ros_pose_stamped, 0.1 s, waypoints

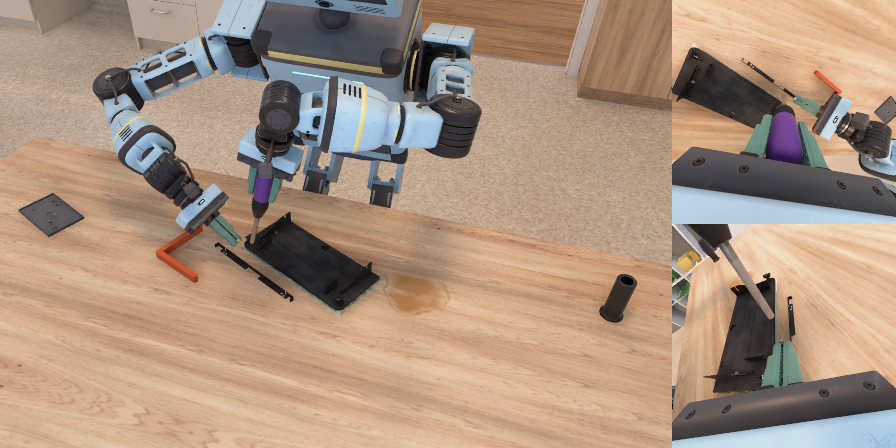R 489 -113 77, 15 80 -58, 93 -31 -18, 2. L 505 -25 244, -4 -25 -97, 1 -97 25, 34. Base. Camera 1341 382 942, -73 -22 -65, -30 95 1
right_pose: {position: {x: 0.4887, y: -0.1126, z: 0.0774}, orientation: {x: -0.743, y: -0.487, z: -0.318, w: 0.331}}
right_gripper: {position: 0.0016}
left_pose: {position: {x: 0.5051, y: -0.0247, z: 0.2441}, orientation: {x: 0.992, y: 0.000, z: -0.022, w: 0.125}}
left_gripper: {position: 0.0343}
base: {forward: 0.0000, left: 0.0000, turn_left: 0.000}

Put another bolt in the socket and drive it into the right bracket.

right_pose: {position: {x: 0.4883, y: -0.0920, z: 0.0771}, orientation: {x: -0.696, y: -0.538, z: -0.356, w: 0.317}}
right_gripper: {position: 0.0000}
left_pose: {position: {x: 0.5047, y: -0.0251, z: 0.2453}, orientation: {x: 0.991, y: 0.000, z: -0.023, w: 0.128}}
left_gripper: {position: 0.0253}
base: {forward: -0.0004, left: 0.0004, turn_left: 0.000}
